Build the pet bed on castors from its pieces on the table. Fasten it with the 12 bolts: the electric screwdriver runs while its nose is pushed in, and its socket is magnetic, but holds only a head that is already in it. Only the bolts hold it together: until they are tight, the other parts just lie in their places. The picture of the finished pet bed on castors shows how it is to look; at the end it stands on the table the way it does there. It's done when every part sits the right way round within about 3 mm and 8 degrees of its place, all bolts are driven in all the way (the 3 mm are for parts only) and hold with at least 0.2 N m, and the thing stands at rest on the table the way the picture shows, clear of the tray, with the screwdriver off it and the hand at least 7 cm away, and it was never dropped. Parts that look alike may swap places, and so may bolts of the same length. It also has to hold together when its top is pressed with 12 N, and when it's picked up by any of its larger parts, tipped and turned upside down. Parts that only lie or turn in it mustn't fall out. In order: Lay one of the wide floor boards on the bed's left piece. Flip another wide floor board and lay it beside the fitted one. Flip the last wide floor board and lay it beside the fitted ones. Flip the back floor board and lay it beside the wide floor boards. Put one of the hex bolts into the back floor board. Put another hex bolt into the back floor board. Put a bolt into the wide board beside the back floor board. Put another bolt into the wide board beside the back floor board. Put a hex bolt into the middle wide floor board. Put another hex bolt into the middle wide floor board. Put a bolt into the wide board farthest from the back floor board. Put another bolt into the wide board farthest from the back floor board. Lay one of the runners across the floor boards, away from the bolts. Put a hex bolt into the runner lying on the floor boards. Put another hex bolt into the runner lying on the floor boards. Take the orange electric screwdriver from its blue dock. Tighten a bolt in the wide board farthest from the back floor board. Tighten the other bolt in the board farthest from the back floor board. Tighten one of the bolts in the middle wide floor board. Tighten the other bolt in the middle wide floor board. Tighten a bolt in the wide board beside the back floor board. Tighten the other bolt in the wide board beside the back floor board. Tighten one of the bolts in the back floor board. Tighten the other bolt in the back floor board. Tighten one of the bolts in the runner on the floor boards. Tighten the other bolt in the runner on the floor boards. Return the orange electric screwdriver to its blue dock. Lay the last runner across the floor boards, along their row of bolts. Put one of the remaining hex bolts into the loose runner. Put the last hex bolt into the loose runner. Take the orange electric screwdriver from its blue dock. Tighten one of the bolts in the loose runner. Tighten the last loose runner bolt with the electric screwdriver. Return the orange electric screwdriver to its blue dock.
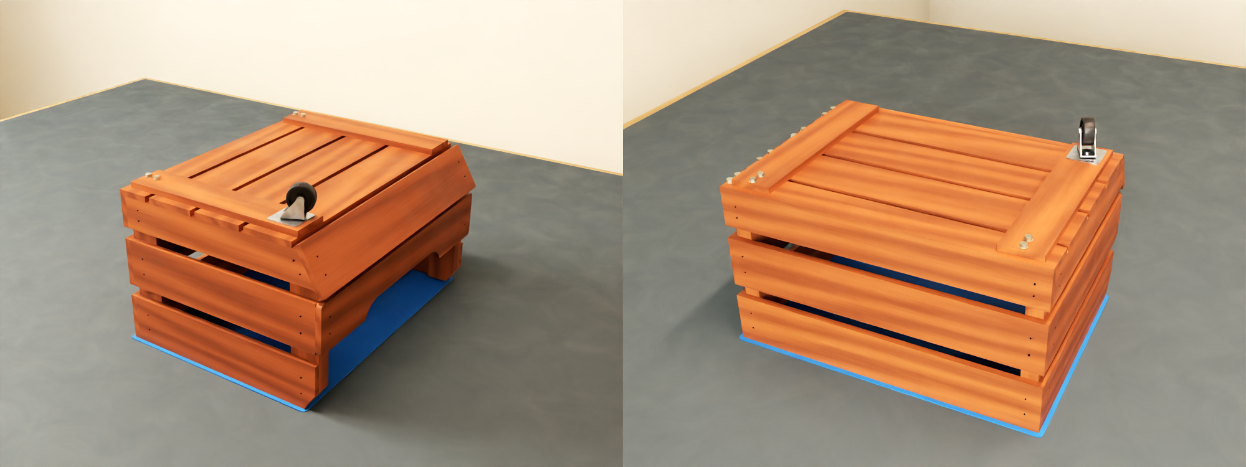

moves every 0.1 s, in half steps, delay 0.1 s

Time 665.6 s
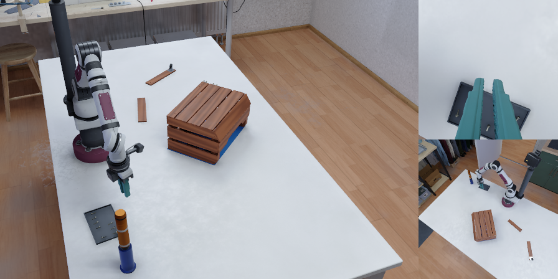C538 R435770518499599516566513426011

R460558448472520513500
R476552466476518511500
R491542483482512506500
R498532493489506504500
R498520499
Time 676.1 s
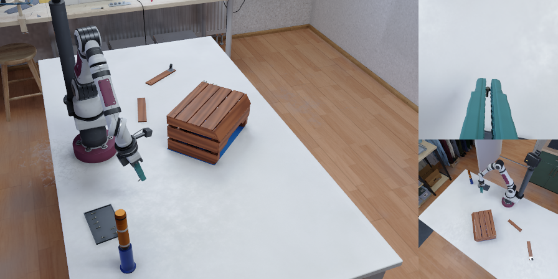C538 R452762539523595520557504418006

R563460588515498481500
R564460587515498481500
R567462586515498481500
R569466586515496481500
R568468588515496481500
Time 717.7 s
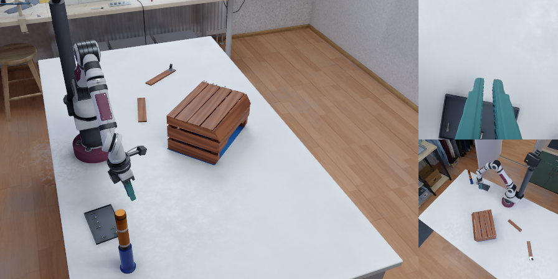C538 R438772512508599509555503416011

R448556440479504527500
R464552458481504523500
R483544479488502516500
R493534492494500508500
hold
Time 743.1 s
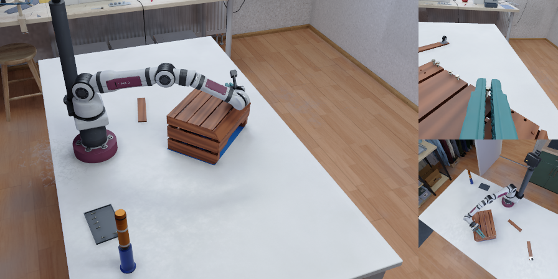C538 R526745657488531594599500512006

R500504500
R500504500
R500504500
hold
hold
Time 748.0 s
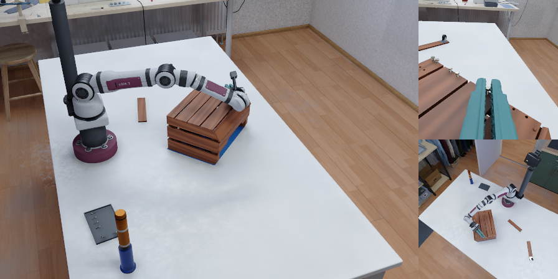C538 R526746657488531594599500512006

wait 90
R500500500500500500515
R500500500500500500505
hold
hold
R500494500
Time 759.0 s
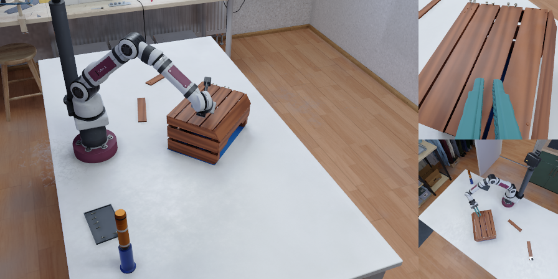C538 R501741603506564576596518478011

R432512412484508510500
R429514415483508509500
R427516419483510509500
R424516419484510510500
R421518419484510510500
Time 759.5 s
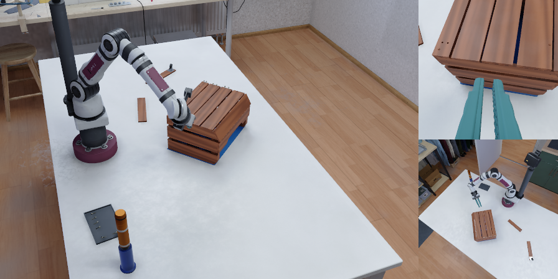C538 R484744581509574566592520466011

R420520421483510509500
R420522424481510511500
R419524425480512512500
R418528427480512512500
R416530425480512512500
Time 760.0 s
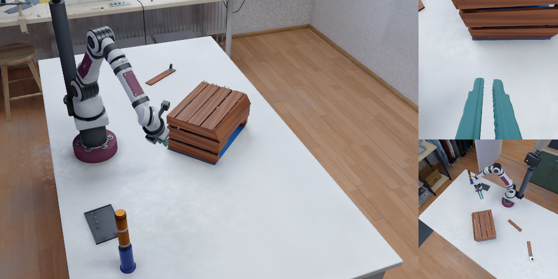C538 R463750561509584554586521453011

R418532427480512512500
R419534425479514514500
R419536425479514514500
R420534424477516513500
R422536422477516513500
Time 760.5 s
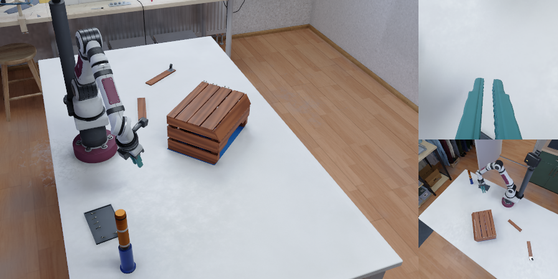C538 R443758542507592538577519439011

R424540422476516514500
R423544423475516516500
R422548425475518516500
R424552429473518514500
R430556434469520516500
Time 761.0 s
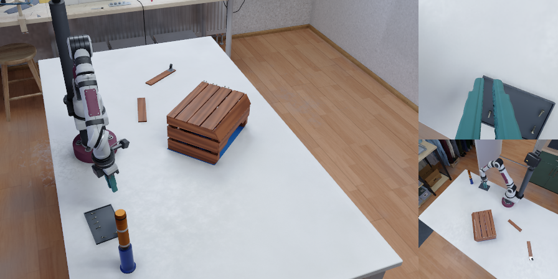C538 R424769522501598518564513425011

R442556444469520516500
R458556456472520516500
R474552472476516514500
R487544487484510508500
R495530496492504504500
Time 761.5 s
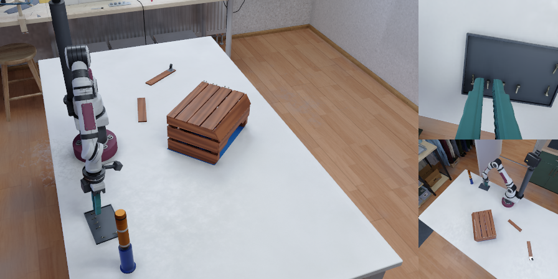C538 R412784511491600497550502413011

R498516499
hold
hold
hold
hold
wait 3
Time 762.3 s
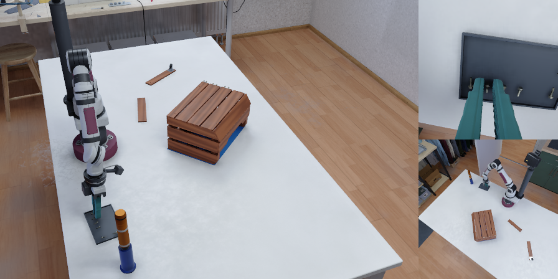C538 R412786511490599495550501413011

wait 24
R500504500
R498508499
R497512500
R497512500
R500510500
R500506500
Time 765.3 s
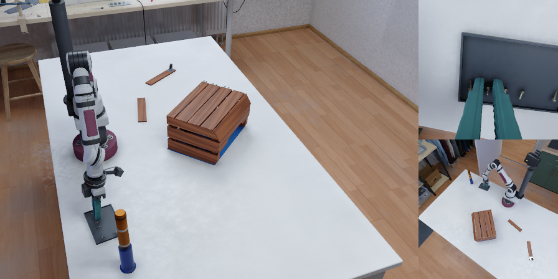C538 R412788511490599495550501413011

hold
hold
hold
R500502500500500500489
hold
hold
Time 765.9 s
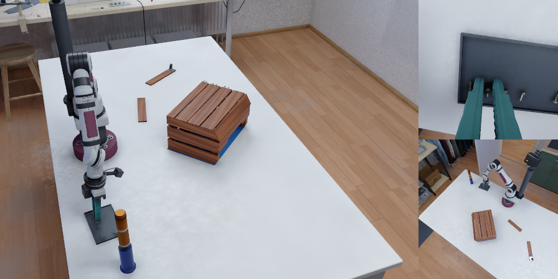C538 R412788511490599495550501413009

hold
R500498500
R500492500
R502486501
R500484500
R500488500
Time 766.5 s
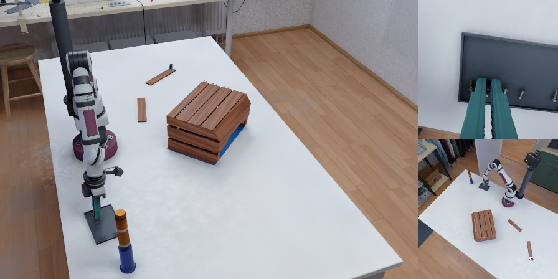C538 R412787511490599495550501413006

hold
hold
hold
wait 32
R502492501502500497500
R506482505506500492500
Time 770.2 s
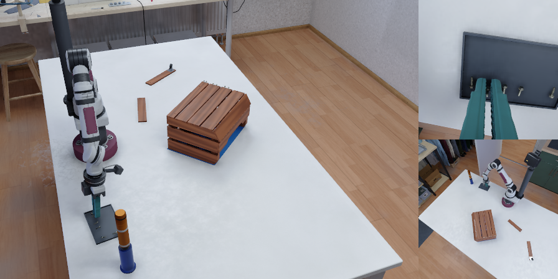C538 R412785511490599495550501413006

R522466515511498483500
R540452530516498477500
R561444546518498474500
R575444557518498474500
R581448562516498474500
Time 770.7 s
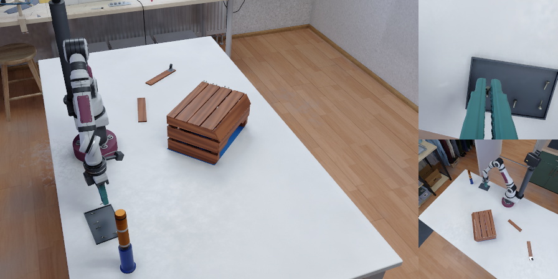C538 R421775518506600506551502414006

R581452565517498475500
R582454568516498477500
R582456568515498478500
R584458567515500478500
R584460567515498478500
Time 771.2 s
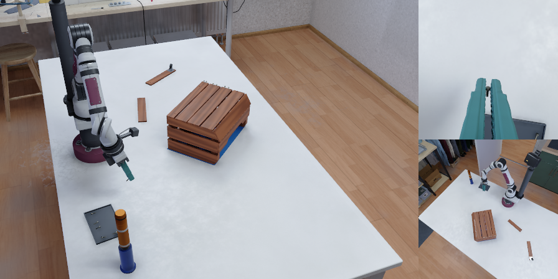C538 R441762535524595518553502415006

R586462569515498478500
R587462570513498480500
R589464568513500480500
R589466568512500482500
R590468570512498482500
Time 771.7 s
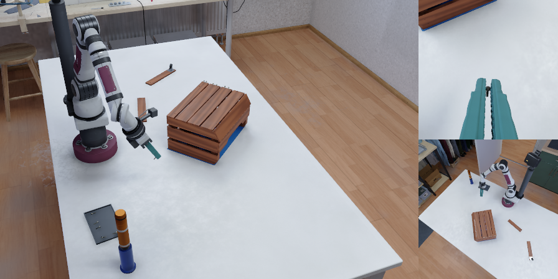C538 R466752555540587529554503416006

R589470571512498482500
R587472570512500482500
R586476569511500483500
R583478572510498485500
R583478576511498486500
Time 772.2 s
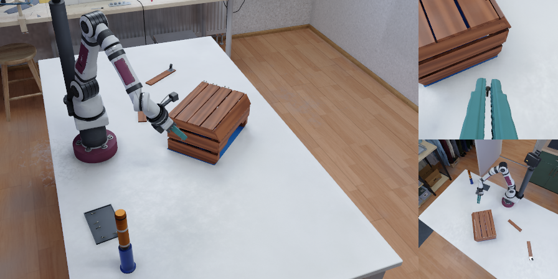C538 R487746573550579537556503417006

R580480579512500484500
R576484581511500483500
R573488581510500485500
R573488581508500486500
R572486583508498486500
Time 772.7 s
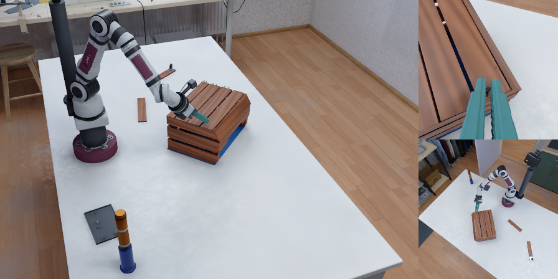C538 R505742592557570543557504418006

R568486585510498485500
R567488586510500485500
R565488588511500486500
R564490590511500486500
R563492594510498485500
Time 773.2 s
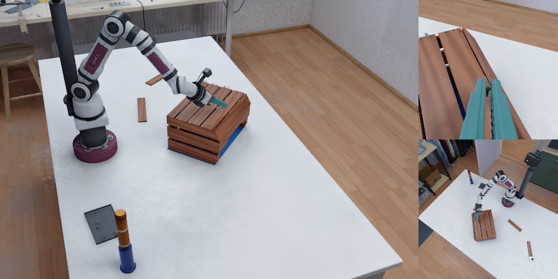C538 R522739614564560548558504418006

R558494597510498485500
R554494599511500483500
R550498601512500482500
R545502600515498478500
R535508584516498477500
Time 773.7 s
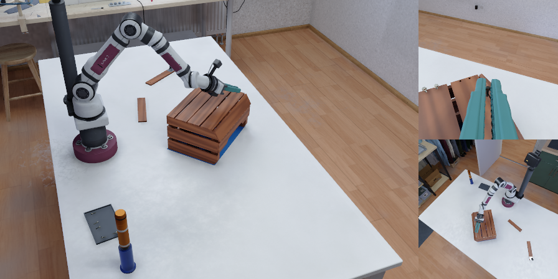C538 R536738639571546553559503419006

R524514560516498477500
R512520533511498483500
R503524515
R499518504
hold
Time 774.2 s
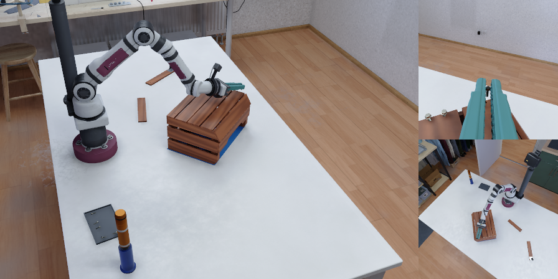C538 R540742650575531558560502420006

hold
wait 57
R498502499
R498504499
R498504499
R498504499
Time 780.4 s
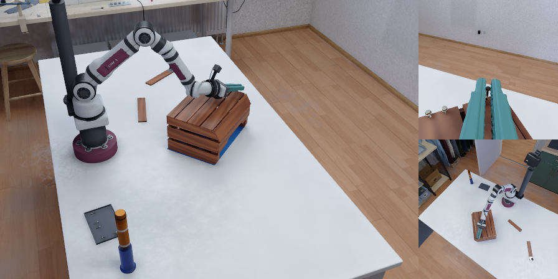C538 R540743650575531558560502420006

R497504500
hold
hold
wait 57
R500502500
R500504500
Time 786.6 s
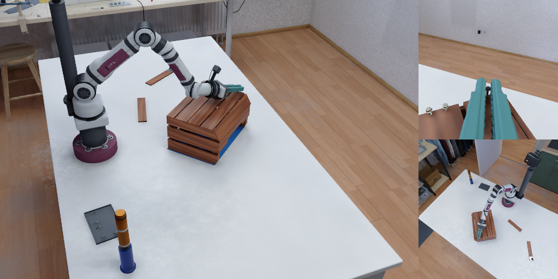C538 R539744650575531558560502420006

R500506500
R500506500
R500506500
R500506500
R500506500
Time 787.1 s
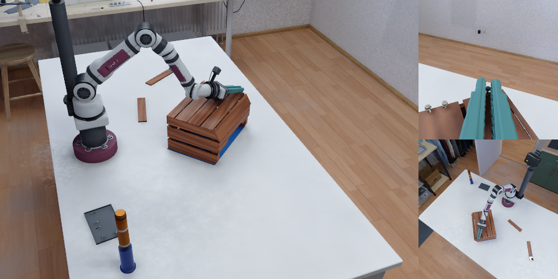C538 R540746650575531558560502420006

R500504500
R500502500
R500502500
hold
hold
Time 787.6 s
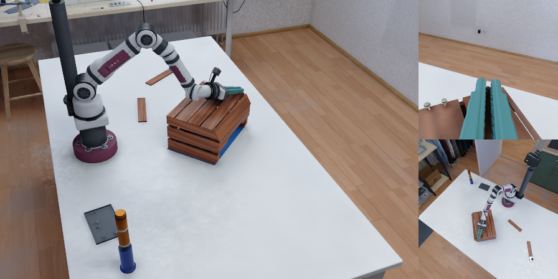C538 R539746650575531558560502420006

R500500500
hold
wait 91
R500500500500500500514
R500500500500500500505
hold
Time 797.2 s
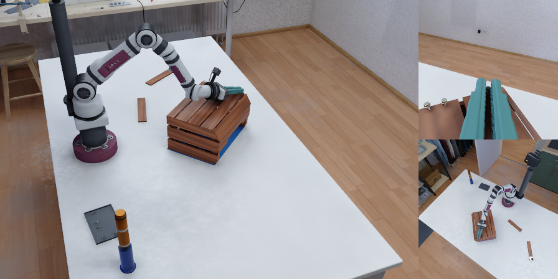C538 R539746650575531558560502420006

hold
hold
hold
hold
R500490497
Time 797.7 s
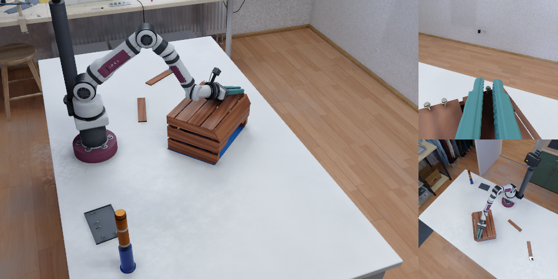C538 R539746650575531558560502420011

R498474496498502503500
R492470478491502511500
R481474454487500520500
R470484425485500522500
R461492408485502522500
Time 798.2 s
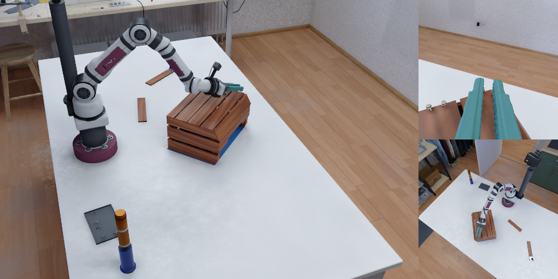C538 R538741645573539556560502420011

R455498400487502520500
R449502400489502517500
R447506404490502515500
R444506404490502515500
R441508404490500515500
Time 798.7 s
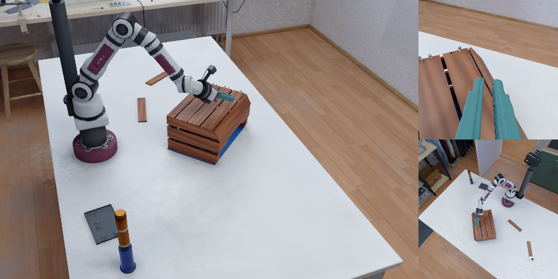C538 R526740621567555550558503419011

R436512408490500515500
R432514412490500515500
R431512414490500515500
R429512415490500515500
R430514418490502515500
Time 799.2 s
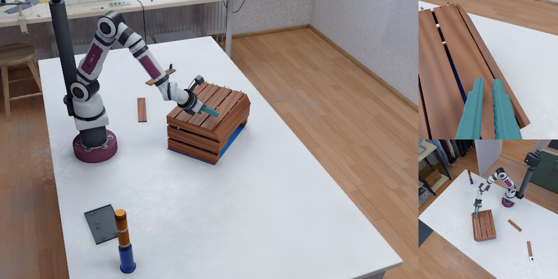C538 R510742597560566545557503418011

R427514419490502515500
R424514419490500515500
R420516421490500515500
R419522422490500515500
R419524425490500515500
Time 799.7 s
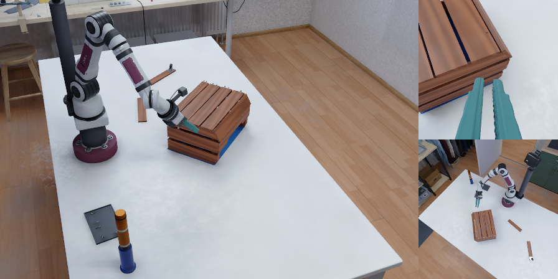C538 R491745575553576538556503417011

R419524428489500517500
R419526428491502518500
R421528426489502520500
R419530425488500518500
R418528427488500518500
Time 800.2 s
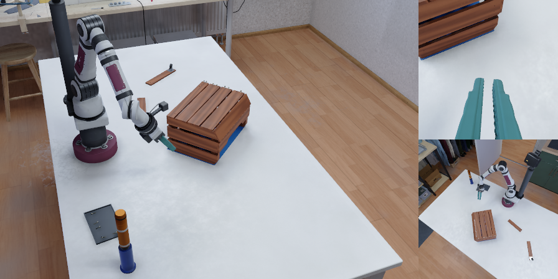C538 R471751556543585531555503416011

R418530429488500518500
R418532429488502521500
R418534429487502520500
R418534429487502520500
R418536429487500520500
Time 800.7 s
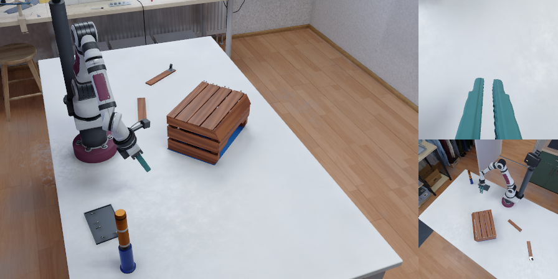C538 R449759536529593521553502415011

R415540430487500523500
R415542430487500523500
R418544429484502523500
R418548432483502525500
R419552435482502526500
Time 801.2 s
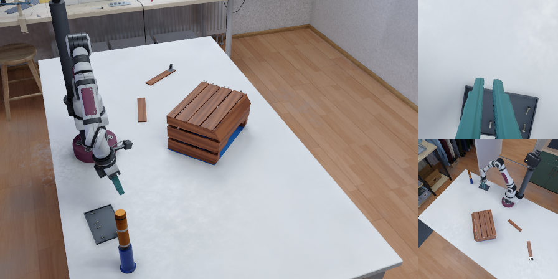C538 R430769519514598511552502415011

R428556445482502529500
R446556459481502531500
R469548475484500523500
R487540487490500512500
R495526496
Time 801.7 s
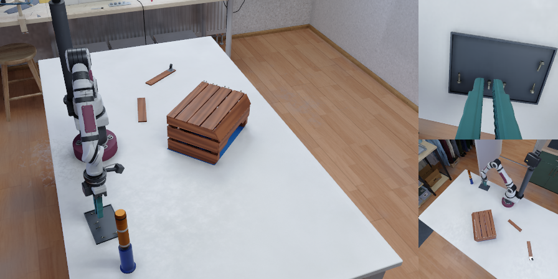C538 R414783506492600496551501414011

R498512499
hold
hold
hold
hold
hold
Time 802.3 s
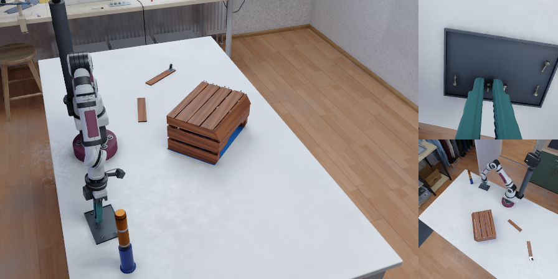C538 R414785506491599495551501414011

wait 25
R500504500
R500510500
R500514500
R500514500
R500510500
R501508498
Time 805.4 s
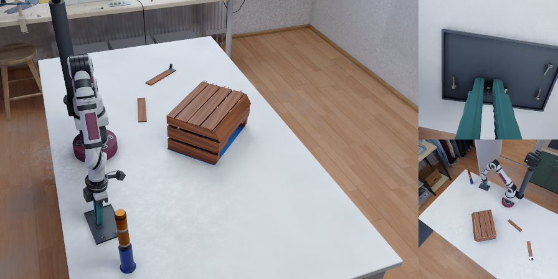C538 R414788506491599495551501414011

hold
hold
R500502500500500500489
hold
hold
